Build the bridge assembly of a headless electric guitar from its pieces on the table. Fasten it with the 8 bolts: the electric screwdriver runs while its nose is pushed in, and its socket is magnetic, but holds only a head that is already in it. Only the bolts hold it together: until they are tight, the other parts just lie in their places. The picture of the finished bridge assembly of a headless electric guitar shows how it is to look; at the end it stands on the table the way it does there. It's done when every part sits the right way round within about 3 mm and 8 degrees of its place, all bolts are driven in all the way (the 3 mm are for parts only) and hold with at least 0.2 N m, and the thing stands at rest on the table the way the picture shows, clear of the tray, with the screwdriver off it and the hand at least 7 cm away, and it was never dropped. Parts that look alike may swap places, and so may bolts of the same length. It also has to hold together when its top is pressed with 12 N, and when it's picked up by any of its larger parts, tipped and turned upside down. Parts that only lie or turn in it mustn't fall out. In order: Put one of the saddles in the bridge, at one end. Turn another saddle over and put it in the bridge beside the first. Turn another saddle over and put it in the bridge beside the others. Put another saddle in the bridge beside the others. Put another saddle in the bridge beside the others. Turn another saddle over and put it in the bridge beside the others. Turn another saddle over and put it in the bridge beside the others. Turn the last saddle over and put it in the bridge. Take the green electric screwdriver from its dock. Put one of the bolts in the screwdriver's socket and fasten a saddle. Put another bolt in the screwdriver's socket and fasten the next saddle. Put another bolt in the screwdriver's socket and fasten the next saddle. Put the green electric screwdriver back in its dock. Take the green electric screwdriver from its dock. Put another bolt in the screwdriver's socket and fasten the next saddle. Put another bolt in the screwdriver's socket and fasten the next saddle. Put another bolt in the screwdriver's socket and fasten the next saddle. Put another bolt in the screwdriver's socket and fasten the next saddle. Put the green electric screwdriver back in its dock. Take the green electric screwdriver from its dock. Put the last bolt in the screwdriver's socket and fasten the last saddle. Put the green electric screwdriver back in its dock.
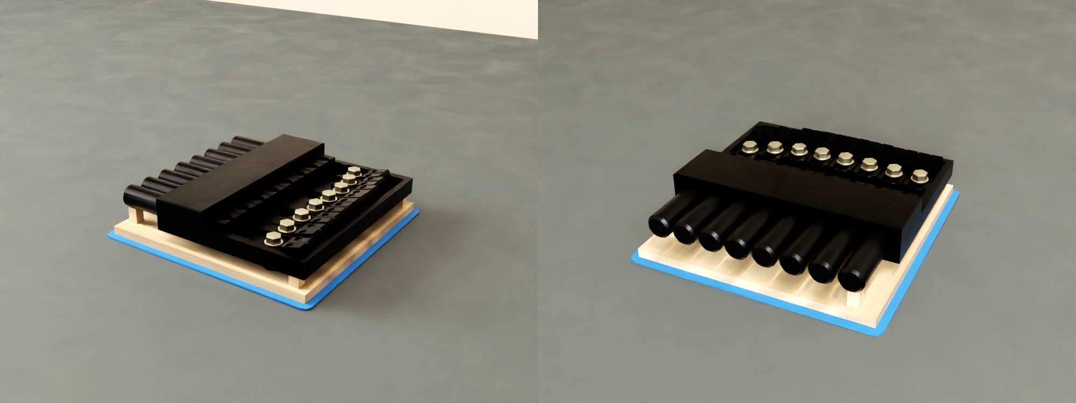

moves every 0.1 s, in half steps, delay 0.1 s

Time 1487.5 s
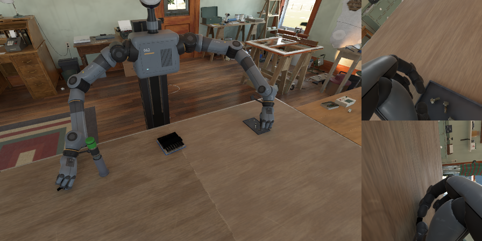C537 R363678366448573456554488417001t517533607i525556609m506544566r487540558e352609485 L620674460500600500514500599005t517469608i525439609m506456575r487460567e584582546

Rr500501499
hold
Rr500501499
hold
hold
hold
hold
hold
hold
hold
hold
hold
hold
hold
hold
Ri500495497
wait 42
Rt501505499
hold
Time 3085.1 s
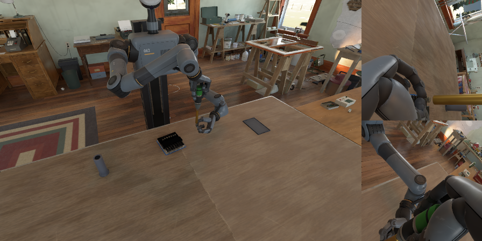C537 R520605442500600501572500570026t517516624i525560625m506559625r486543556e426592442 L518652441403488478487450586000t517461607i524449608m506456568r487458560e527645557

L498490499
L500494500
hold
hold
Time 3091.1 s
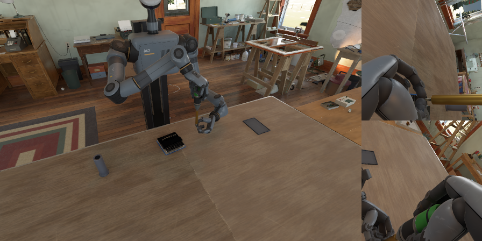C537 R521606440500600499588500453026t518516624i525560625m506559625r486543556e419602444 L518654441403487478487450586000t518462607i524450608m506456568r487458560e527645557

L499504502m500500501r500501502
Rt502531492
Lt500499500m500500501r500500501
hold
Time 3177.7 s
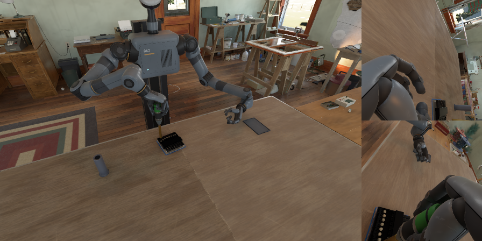C537 R471624435501600498599499514026t517516624i525560625m506559625r486543556e369606461 L564654463403488478487450586005t518469607i525439609m506456575r487459567e546638562

hold
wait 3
Rt502530492i499485494
hold
hold
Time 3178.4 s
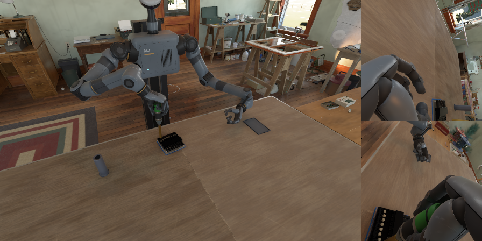C537 R471624435501600498599499514026t517516624i525560625m506559625r486543556e369606461 L564654463403488478487450586005t518469607i525439609m506456575r487459567e546638562

Rt502530493
hold
hold
Ri499486495
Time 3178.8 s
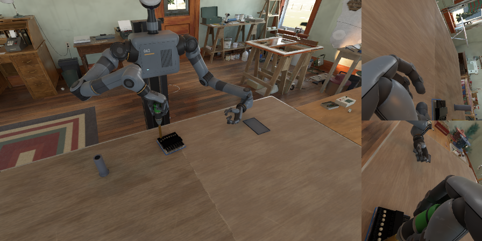C537 R471624435501600498599499514026t517516624i525559625m506559625r486543556e369606461 L564654463403488478487450586005t518469607i525439609m506456575r487459567e546638562

hold
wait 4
Rt503531493
hold
hold
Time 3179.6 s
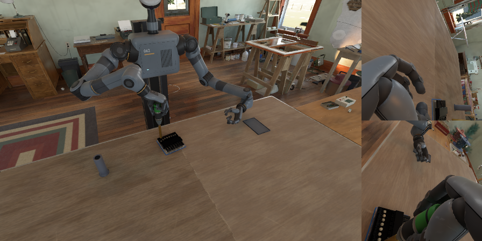C537 R471624435501600498599499514026t517516624i525559625m506559625r486543556e369606461 L564654463403488478487450586005t518469607i525439609m506456575r487459567e546638562

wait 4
Rt504531492
hold
hold
hold
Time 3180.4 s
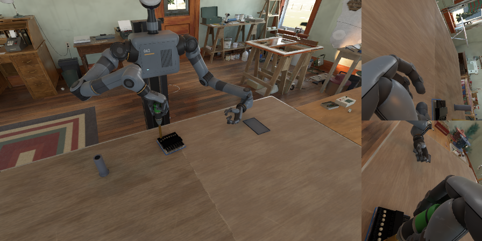C537 R471624435501600498599499514026t517516624i525560625m506559625r486543556e369606461 L564654463403488478487450586005t518469607i525439609m506456575r487459567e546638562

hold
Rt502530492
hold
hold
hold
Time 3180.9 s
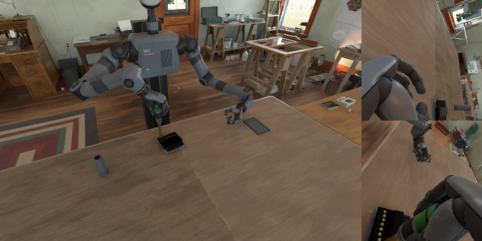C537 R471624435501600498599499514026t517516624i525560625m506559625r486543556e369606461 L564654463403488478487450586005t518469607i525439609m506456575r487459567e546638562

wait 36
Ri499485494
hold
hold
hold
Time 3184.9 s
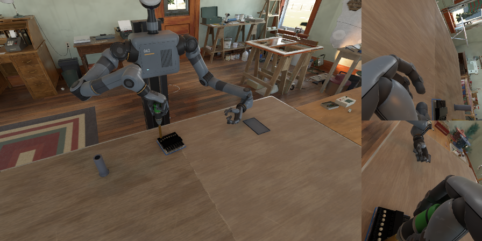C537 R471624435501600498599499514026t517516624i525559625m506559625r486543556e369606461 L564654463403488478487450586005t518469607i525439609m506456575r487459567e546638562

Rm500486493
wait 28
Ri499486495
hold
hold
hold
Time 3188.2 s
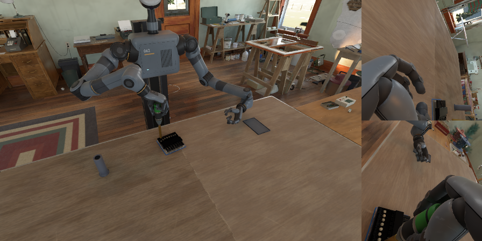C537 R471624435501600498599499514026t517516624i525560625m506559625r486543556e369606461 L564654463403488478487450586005t518469607i525439609m506456575r487459567e546638562

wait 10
Rt503530492
hold
hold
Ri499485494m500485492
Ri499485494
hold
hold
hold
hold
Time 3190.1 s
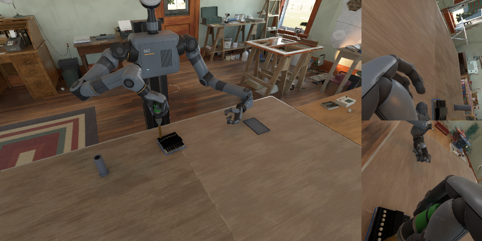C537 R471624435501600498599499514026t517516624i525560625m506559625r486543556e369606461 L564654463403488478487450586005t518469607i525439609m506456575r487459567e546638562

hold
hold
hold
Rt504530493
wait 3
Rt502531493
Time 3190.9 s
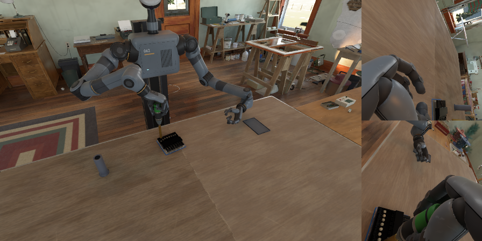C537 R471624435501600498599499514026t518516624i525560625m506559625r486543556e369606461 L564654463403488478487450586005t518469607i525439609m506456575r487459567e546638562

Rm500486493
hold
hold
Rt503531492
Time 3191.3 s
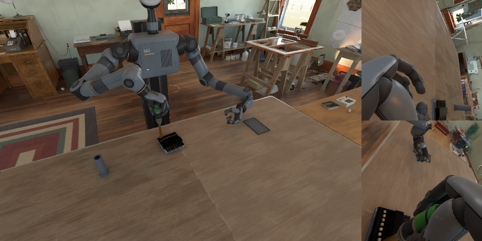C537 R471624435501600498599499514026t517516624i525560625m506559625r486543556e369606461 L564654463403488478487450586005t518469607i525439609m506456575r487459567e546638562

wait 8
Rt502531492
hold
hold
Ri499486495
hold
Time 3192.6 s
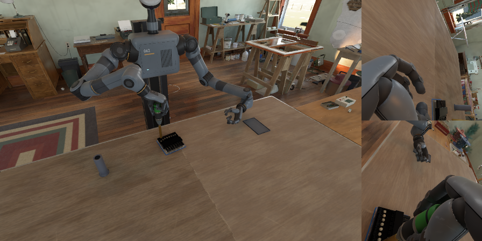C537 R471624435501600498599499514026t517516624i525559625m506559625r486543556e369606461 L564654463403488478487450586005t518469607i525439609m506456575r487459567e546638562

hold
Rt503530492
hold
hold
hold
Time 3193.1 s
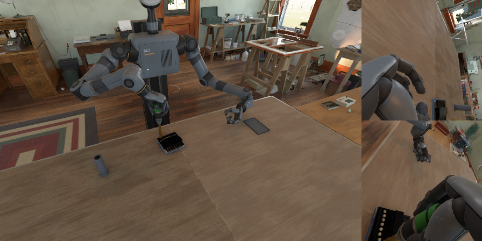C537 R471624435501600498599499514026t517517624i525560625m506559625r486543556e369606461 L564654463403488478487450586005t518469607i525439609m506456575r487459567e546638562

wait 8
Rt504530492
hold
hold
Ri499485494
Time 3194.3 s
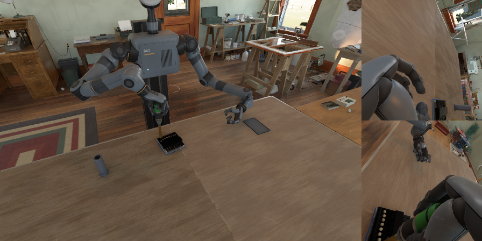C537 R471624435501600498599499514026t517517624i525560625m506559625r486543556e369606461 L564654463403488478487450586005t518469607i525439609m506456575r487459567e546638562

hold
hold
Rt502530492
hold
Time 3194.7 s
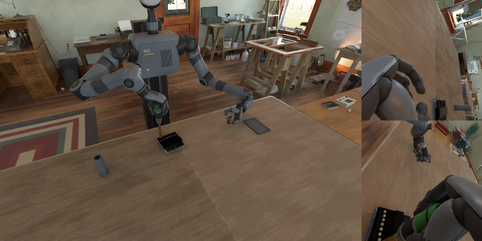C537 R471624435501600498599499514026t518517624i525560625m506559625r486543556e369606461 L564654463403488478487450586005t518469607i525439609m506456575r487459567e546638562

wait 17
Rm500485492
hold
hold
Rt502530492
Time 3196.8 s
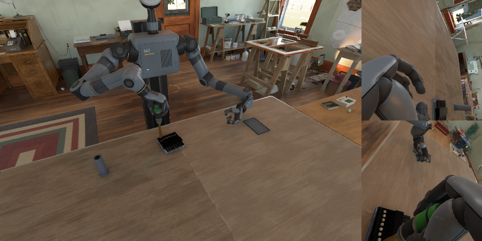C537 R471624435501600498599499514026t517517624i525560625m506559625r486543556e369606461 L564654463403488478487450586005t518469607i525439609m506456575r487459567e546638562

hold
hold
hold
hold
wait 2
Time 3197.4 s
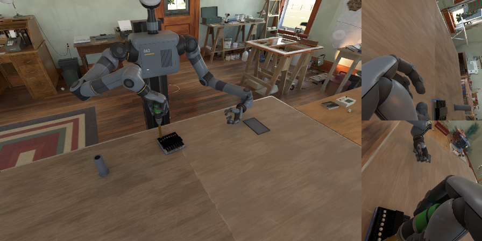C537 R471624435501600498599499514026t517516624i525560625m506559625r486543556e369606461 L564654463403488478487450586005t518469607i525439609m506456575r487459567e546638562

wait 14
Rt502530493
hold
hold
hold
Ri499486495
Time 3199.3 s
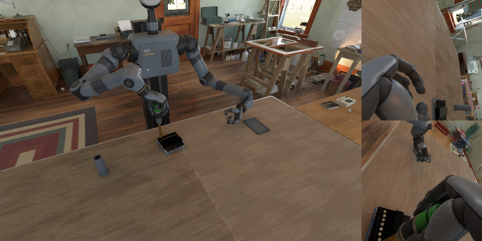C537 R471624435501600498599499514026t516516624i525559625m506559625r486543556e369606461 L564654463403488478487450586005t518469607i525439609m506456575r487459567e546638562

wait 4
Rt503531493
hold
hold
hold
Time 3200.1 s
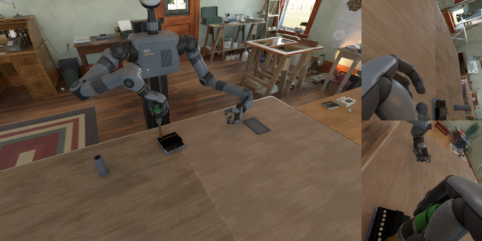C537 R471624435501600498599499514026t516516624i525560625m506559625r486543556e369606461 L564654463403488478487450586005t518469607i525439609m506456575r487459567e546638562

Rt504531492
hold
hold
hold
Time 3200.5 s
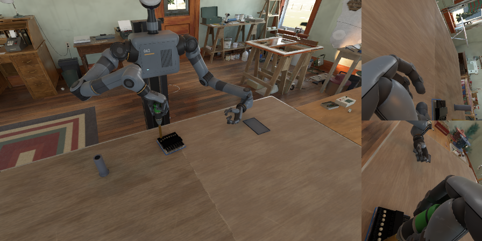C537 R471624435501600498599499514026t517516624i525560625m506559625r486543556e369606461 L564654463403488478487450586005t518469607i525439609m506456575r487459567e546638562

Rt503530492
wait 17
Rt502530492
hold
hold
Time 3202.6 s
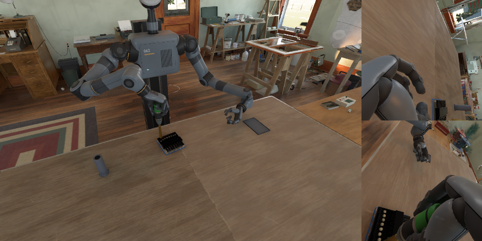C537 R471624435501600498599499514026t517516624i525560625m506559625r486543556e369606461 L564654463403488478487450586005t518469607i525439609m506456575r487459567e546638562

hold
hold
hold
hold
hold
hold
hold
hold
hold
hold
hold
hold
hold
hold
hold
hold
hold
hold
hold
hold
hold
hold
hold
hold
hold
hold
hold
hold
Rt503530493
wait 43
R500488500
R496464498
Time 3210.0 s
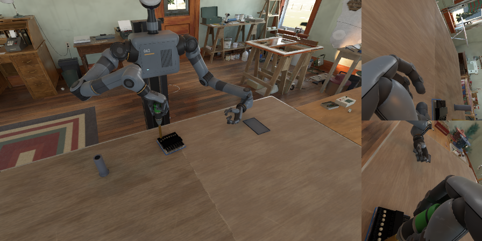C537 R471624435501600498599499514026t517516624i525560625m506559625r486543556e369606461 L564654463403488478487450586005t518469607i525439609m506456575r487459567e546638562

R488438493500502500500
R471420481500504500500
R452414466500506500500
R438424453502506501500
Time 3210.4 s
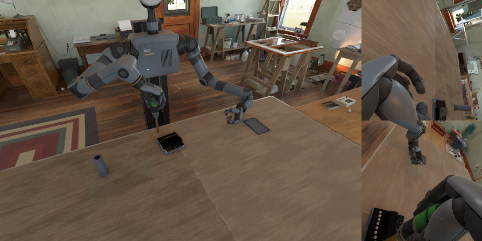C537 R467611432501600498599499512026t517516624i525560625m506559625r486543556e368602459 L565654463403487478487450586005t518469607i525439609m506456575r487459567e546638562

R427442443502508501500
R418468438500510500500
R412490437499510502500
R412498437501510503500
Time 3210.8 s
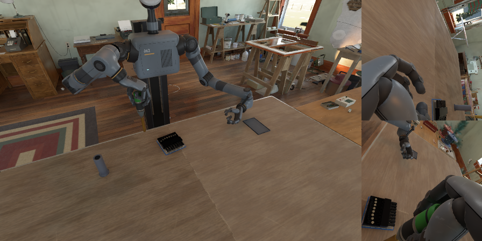C537 R451601420501600498600499506026t517516624i525560625m506559625r486543556e363596460 L565654463403488478487450586005t518469607i525439609m506456575r487459567e546638562

R414498438499510502500
R414500438499510502500
R415500436500510500500
R411498434500510500500m500486493
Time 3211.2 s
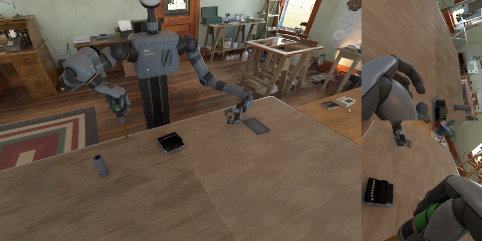C537 R432602406501600499600499499026t517516624i525560625m506559625r486543556e358595465 L564654463403488478487450586005t518469607i525439609m506456575r487459567e546638562

R407500433499510502500
R408506435501510503500
R418508442501510503500
R435506454499508502500
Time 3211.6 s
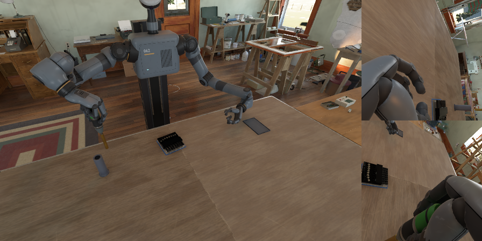C537 R413603392501600500600499491026t517516624i525560625m506559625r486543556e357593465 L564654463403488478487450586005t518469607i525439609m506456575r487459567e546638562

R455502467
R480500487499502502500
hold
R502496501
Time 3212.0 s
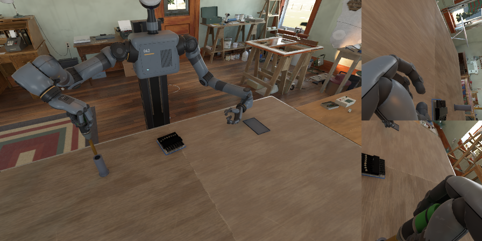C537 R405604386500600499599499488026t517516624i525560625m506559625r486543556e357591464 L564654463403488478487450586005t518469607i525439609m506456575r487459567e546638562

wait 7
R499498502
hold
hold
hold
